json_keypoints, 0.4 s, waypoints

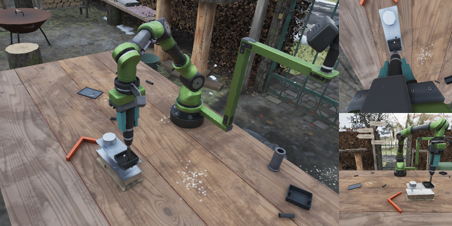R 438 192 261, 0 0 -100, -100 -6 0, 33. Camera 760 763 756, -53 -63 -56, -79 60 7
{"arm": {"points": [438.5, 191.4, 380.9, 464.5, 193.2, 260.8, 411.6, 189.9, 260.9]}}

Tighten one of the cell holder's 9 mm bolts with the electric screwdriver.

{"arm": {"points": [439.2, 190.9, 377.9, 460.5, 192.9, 257.9, 417.6, 190.2, 257.9]}}
